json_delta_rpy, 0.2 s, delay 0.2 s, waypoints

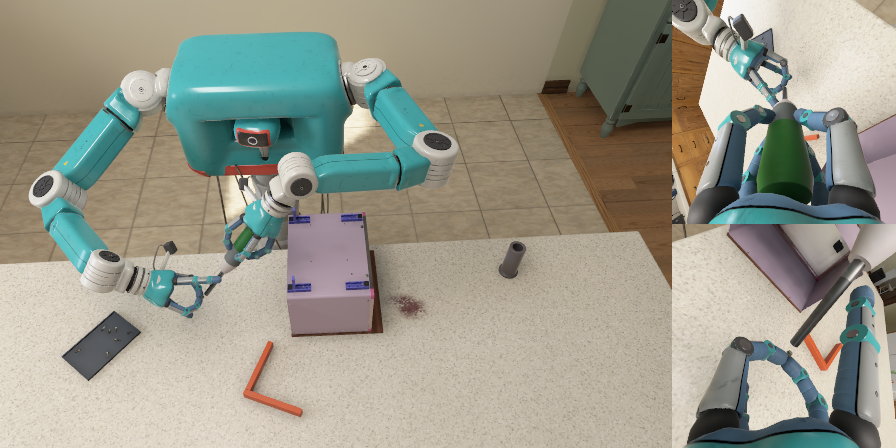R 505 -126 110, -1 82 -57, 100 1 0, 0, tips 0 -5 110, 85 0 117, 0 6 110, -76 0 122. L 474 -26 241, 20 -60 -77, -97 0 -24, 29, tips 0 23 122, 21 0 123, 0 -19 122, -21 0 122. Base. Camera 1139 148 1088, -65 2 -76, 5 100 -1

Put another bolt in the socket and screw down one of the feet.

{"right": {"position": {"x": 0.4, "y": 8.0, "z": 2.0}, "rotation": {"roll": 0.0, "pitch": -0.1, "yaw": 0.0}, "thumb": {"thumb_x": 0.0, "thumb_y": 4.9, "thumb_z": -3.6}, "index": {"index_x": -0.6, "index_y": 0.0, "index_z": 0.0}, "middle": {"middle_x": 0.0, "middle_y": -8.6, "middle_z": -6.5}}, "left": {"position": {"x": 0.4, "y": -1.0, "z": 2.2}, "rotation": {"roll": -0.1, "pitch": 0.0, "yaw": 0.0}, "grip": 0.11, "thumb": {"thumb_x": 0.0, "thumb_y": -24.2, "thumb_z": -13.1}, "index": {"index_x": -39.0, "index_y": -6.0, "index_z": -29.0}, "middle": {"middle_x": -2.0, "middle_y": 38.0, "middle_z": -31.0}, "ring": {"ring_x": 39.0, "ring_y": -6.0, "ring_z": -30.0}}}
